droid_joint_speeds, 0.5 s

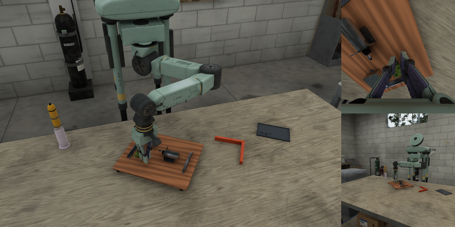R joints -43 94 86 111 83 92 -94, 673 -108 58, -3 -2 -100, 43 -91 1, 11. Torso joints 598. Base. Camera 1392 -207 779, -78 22 -58, 28 96 -1

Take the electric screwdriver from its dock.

[0.02, 0.01, 0.01, 0.01, 0.04, 0.00, 0.17, 0.91, 0.000, 0.000, 0.000, 0.000]
